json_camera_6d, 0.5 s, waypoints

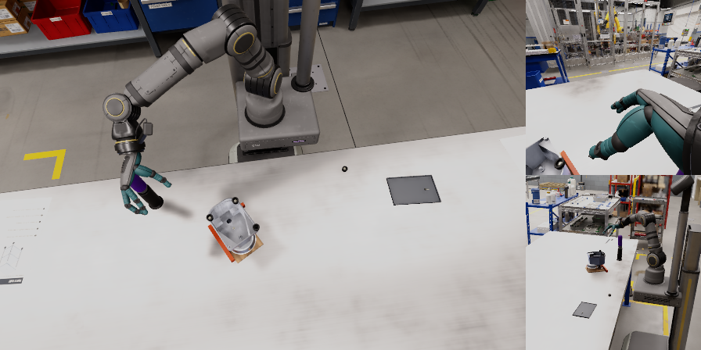R -258 53 689, 62 67 41, -57 74 -35, 71, tips 13 -3 104, 18 80 107, 3 82 105. Base. Camera 870, -4 -46 -89
{"arm": {"position": [-0.258, 0.053, 0.689], "rotation": [0.535, 0.018, -0.844, -0.572, 0.743, -0.347], "gripper": 0.071, "thumb": [0.013, -0.003, 0.104], "index": [0.018, 0.080, 0.107], "middle": [0.003, 0.082, 0.105]}, "base": [0.000, 0.000, 0.000]}

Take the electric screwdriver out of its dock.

{"arm": {"position": [-0.361, 0.004, 0.780], "rotation": [0.201, -0.267, -0.942, -0.600, 0.727, -0.334], "gripper": 0.071, "thumb": [0.013, -0.003, 0.104], "index": [0.018, 0.083, 0.105], "middle": [0.003, 0.082, 0.105]}, "base": [0.000, 0.000, 0.000]}
